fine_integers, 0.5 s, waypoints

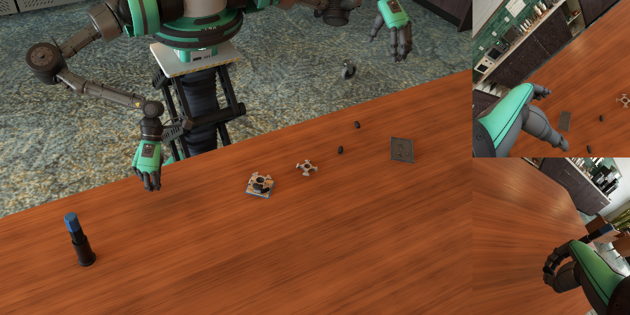R 415 -314 843, 0 0 -100, 82 -57 0, 11, tips 15 33 124, 24 59 125, 6 59 125, -10 43 56, -22 42 51. L 463 401 1142, 0 0 -100, -100 0 0, 96, tips 15 12 123, 21 -106 124, 4 -106 125, -13 -107 122, -28 -104 102. Base. Camera 1290 -500 1810, -63 33 -70, 44 90 2
41514,-31364,84269,-27853,-14499,-14,1139,1536,3274,12384,2372,5920,12520,574,5906,12511,-1030,4284,5598,-2193,4185,5089,46328,40075,114245,22175,-22244,41,9600,1502,1197,12309,2111,-10566,12424,400,-10619,12530,-1256,-10691,12154,-2816,-10436,10223,0,0,0

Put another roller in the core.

42831,-26437,85269,-23299,-21109,1,0,1571,4584,11982,2239,5338,12308,546,5142,12190,-1068,4234,5573,-2150,4179,5087,46369,40031,114296,22161,-22219,37,9600,1502,1197,12309,2111,-10566,12424,400,-10619,12530,-1256,-10691,12154,-2816,-10436,10222,1,5,-2
